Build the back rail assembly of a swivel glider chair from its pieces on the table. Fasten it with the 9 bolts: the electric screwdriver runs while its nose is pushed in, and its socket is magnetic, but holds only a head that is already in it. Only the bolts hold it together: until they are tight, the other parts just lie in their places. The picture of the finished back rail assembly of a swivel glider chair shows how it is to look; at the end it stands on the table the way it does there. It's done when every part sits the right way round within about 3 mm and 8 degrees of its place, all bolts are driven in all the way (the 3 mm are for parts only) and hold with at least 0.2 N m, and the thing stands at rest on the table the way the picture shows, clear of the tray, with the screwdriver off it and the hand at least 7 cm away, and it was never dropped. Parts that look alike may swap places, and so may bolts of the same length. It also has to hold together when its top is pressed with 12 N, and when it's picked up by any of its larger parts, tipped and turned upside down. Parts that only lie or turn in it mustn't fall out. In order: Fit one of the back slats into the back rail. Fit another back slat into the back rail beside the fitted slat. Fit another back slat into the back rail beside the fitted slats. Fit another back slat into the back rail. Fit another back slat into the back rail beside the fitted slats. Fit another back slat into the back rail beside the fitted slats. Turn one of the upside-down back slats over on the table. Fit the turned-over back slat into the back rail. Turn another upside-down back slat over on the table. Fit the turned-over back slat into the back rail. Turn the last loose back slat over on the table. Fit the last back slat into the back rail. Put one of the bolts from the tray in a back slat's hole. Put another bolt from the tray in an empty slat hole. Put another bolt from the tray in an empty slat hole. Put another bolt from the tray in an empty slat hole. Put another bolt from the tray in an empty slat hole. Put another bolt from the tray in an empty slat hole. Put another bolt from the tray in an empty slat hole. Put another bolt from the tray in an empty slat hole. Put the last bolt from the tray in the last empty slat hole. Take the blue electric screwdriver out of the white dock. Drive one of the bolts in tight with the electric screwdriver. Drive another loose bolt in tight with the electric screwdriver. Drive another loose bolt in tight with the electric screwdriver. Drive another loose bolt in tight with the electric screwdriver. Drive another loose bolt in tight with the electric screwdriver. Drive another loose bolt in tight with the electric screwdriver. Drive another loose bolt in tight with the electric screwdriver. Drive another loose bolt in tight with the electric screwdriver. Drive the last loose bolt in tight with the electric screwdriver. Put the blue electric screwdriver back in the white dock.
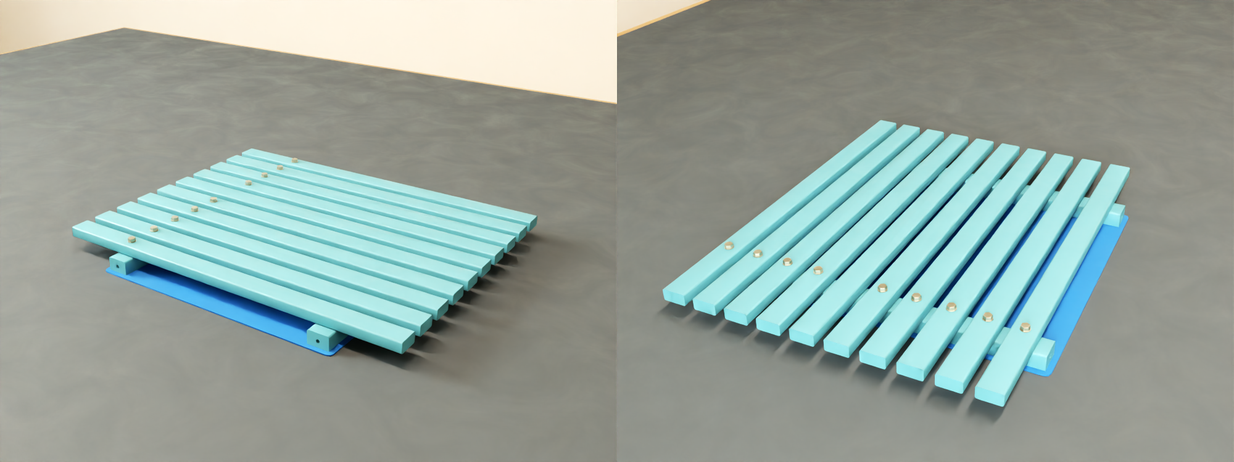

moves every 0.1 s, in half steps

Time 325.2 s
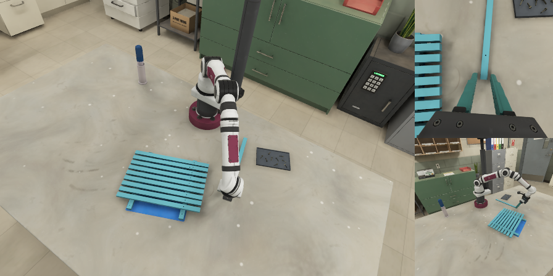C548 R546718378514590540595499469031

R504480511492500502500
R510488524487500504500
R515494539481500506500
R516496550473500508500
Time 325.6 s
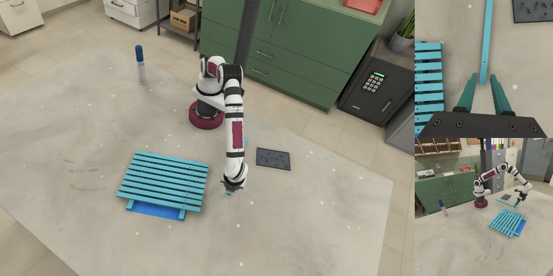C548 R547715383511594531595498469031

R518494557468500510500
R518494557468500510500
R516496552472500511500
R511496541478500509500
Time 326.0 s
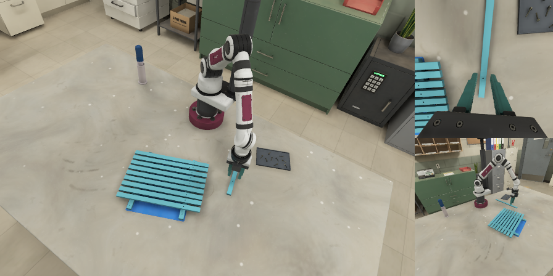C548 R551714395504600507595499469031

R506498527485500505500
R504500513
hold
hold
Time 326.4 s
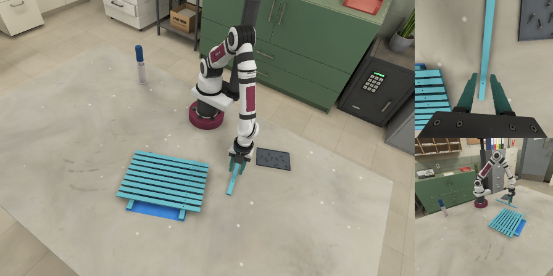C548 R552714398502600500595498469031

R500500500500500500500
hold
hold
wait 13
R501502504500500500497
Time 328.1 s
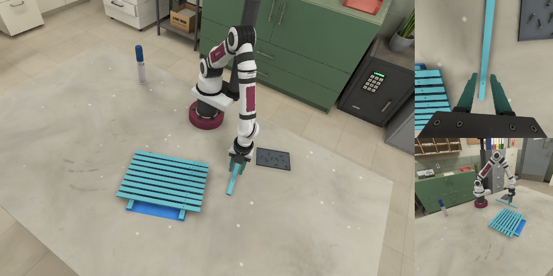C548 R552714398502600500595498469031

R504510511500500500507
R506518519
R506524519
R504526513
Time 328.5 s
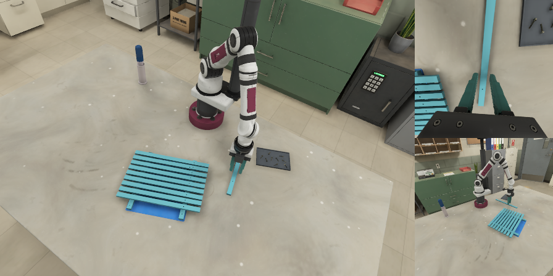C548 R553717401501600500595499469028

R502522506
R501518502
R500512500
R500506500
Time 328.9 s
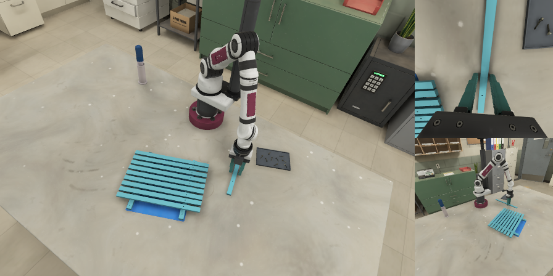C548 R553721402501600500595499469028

hold
R500502500
R500502500500500500473
hold
hold
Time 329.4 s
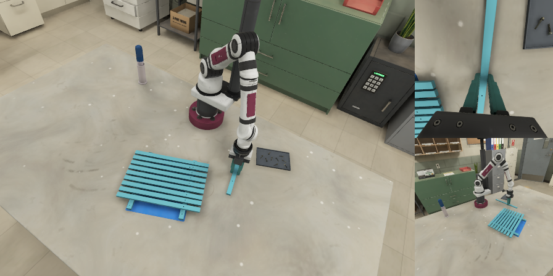C548 R553721402501600500595499469017

hold
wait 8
R500494500
R500482500
R499464498500498500500
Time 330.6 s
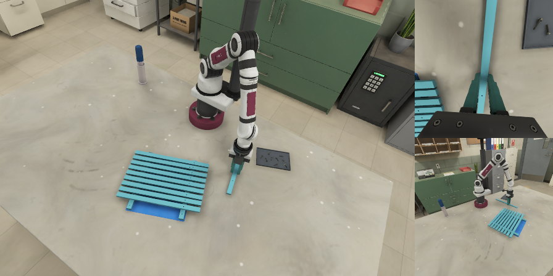C548 R553720402502600500595498469017

R497444497500496500500
R488446489501486502500
R478466476501474502500
R465484461500462500500
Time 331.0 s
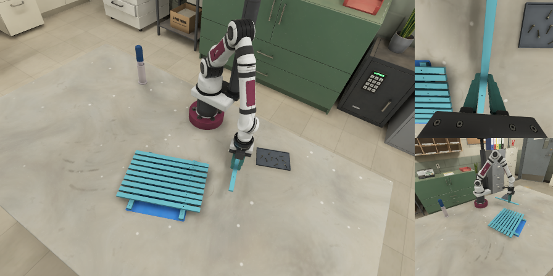C548 R551710400501600500598499480017

R450494449500450500500
R442498441498442501500
R441496439496440501500
R438496438496442501500
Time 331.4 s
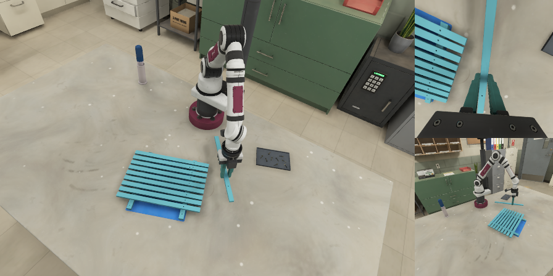C548 R539708388502600500598498521017

R433496435496442501500
R427498435496442501500
R421498435497442503500
R415498437497442503500
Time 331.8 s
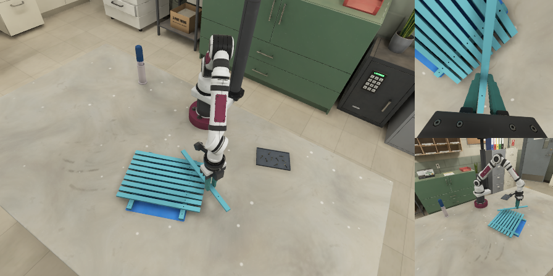C548 R524708375503600500579498561017

R411498438498444501500
R407500439498444501500
R406502441496446501500
R409500449496450501500
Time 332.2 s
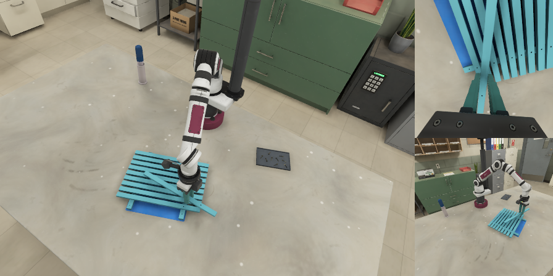C548 R504708363503600500547498588017

R417498455498456501500
R435506466498468501500
R455518478498480501500
R475526487499490503500
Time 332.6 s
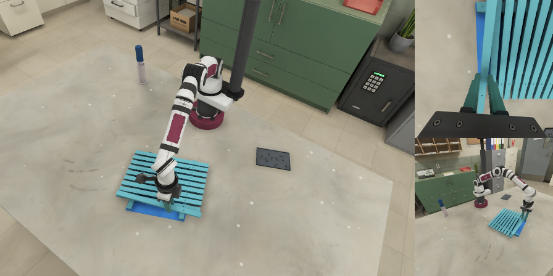C548 R489709356504600501524498597017

R489528493499496503500
R497520499
hold
hold
